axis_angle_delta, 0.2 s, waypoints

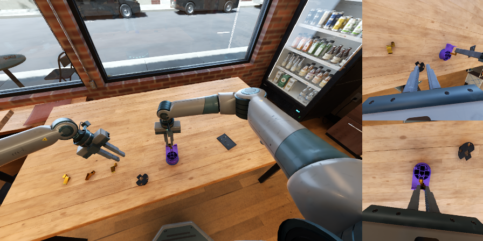R 587 3 109, 0 0 -100, 3 100 0, 16. L 498 251 168, -2 -47 -88, 38 -82 43, 24. Base. Camera 136 -8 773, 68 -9 -73, -13 -99 0

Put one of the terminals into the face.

right position: 0.0 0.1 -0.5; rotation: 0.84 -0.03 0.54 0.3; gripper: 0.0
left position: 0.2 6.4 -1.9; rotation: 0.25 0.54 0.80 26.4; gripper: 2.3
base: 0.0 0.1 0.0
